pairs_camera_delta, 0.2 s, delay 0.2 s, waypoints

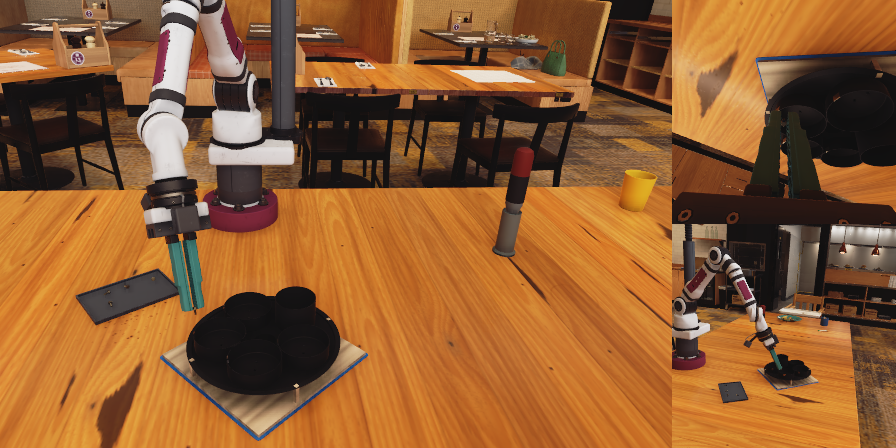R -206 111 733, 16 99 4, 79 -15 59, 6. Camera 519, 4 -90 -44

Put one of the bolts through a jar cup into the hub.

position x=+26 y=+8 z=-20 rotation rx=+2.0 ry=-32.3 rz=-0.5 grip=-6
